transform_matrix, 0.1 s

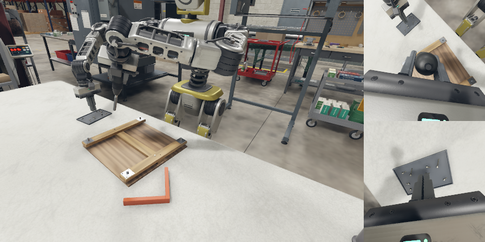R 397 -336 57, -4 8 -100, 100 0 -4, 2. L 448 -32 282, -32 -57 -76, -66 71 -25, 36. Base. Camera 857 522 481, -73 -49 -48, -58 82 4
right matrix: 0.003 0.999 -0.035 0.397 0.997 0.000 0.082 -0.336 0.082 -0.035 -0.996 0.057; gripper: 0.002
left matrix: -0.681 -0.659 -0.318 0.448 -0.419 0.707 -0.569 -0.032 0.600 -0.254 -0.758 0.282; gripper: 0.036
base: 0.000 0.000 0.000

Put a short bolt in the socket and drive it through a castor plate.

right matrix: 0.325 0.943 -0.069 0.431 0.934 -0.308 0.182 -0.309 0.150 -0.124 -0.981 0.065; gripper: 0.000
left matrix: -0.681 -0.659 -0.319 0.448 -0.418 0.707 -0.570 -0.032 0.601 -0.255 -0.757 0.283; gripper: 0.026
